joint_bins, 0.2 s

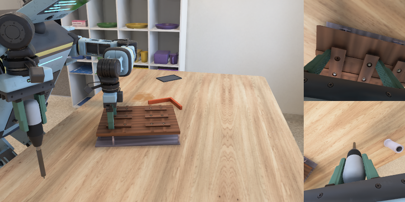R joints 137 76 -78 106 -78 114 -127, 431 -440 1014, 0 0 -100, -34 -94 0, 36. L joints 120 8 -90 96 -93 90 -75, 450 -40 832, 0 0 -100, -30 95 0, 104. Torso joints 324. Base. Camera 837 -895 1286, -24 90 -38, 97 25 -1

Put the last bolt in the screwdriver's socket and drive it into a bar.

128 128 128 128 128 128 128 1 128 128 128 128 128 128 128 232 128 128 128 128
